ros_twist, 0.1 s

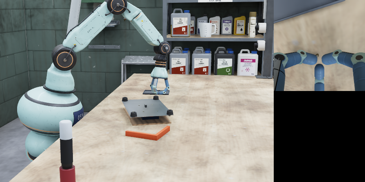R 414 189 780, -8 -15 -99, 72 -69 5, 11, tips 0 -13 133, 12 7 132, -12 7 132. Base. Camera 685 -1849 1244, -18 96 -21, 98 18 -1

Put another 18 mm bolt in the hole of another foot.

twist: {linear: {x: 0.005, y: 0.003, z: 0.004}, angular: {x: -0.04, y: 0.31, z: 1.22}}
gripper: {position: 0.011}
thumb: {thumb_x: 0.000, thumb_y: 0.000, thumb_z: 0.000}
index: {index_x: 0.000, index_y: 0.000, index_z: 0.000}
middle: {middle_x: 0.000, middle_y: 0.000, middle_z: 0.000}
cmd_vel: {linear: {x: 0.000, y: 0.000}, angular: {z: 0.00}}
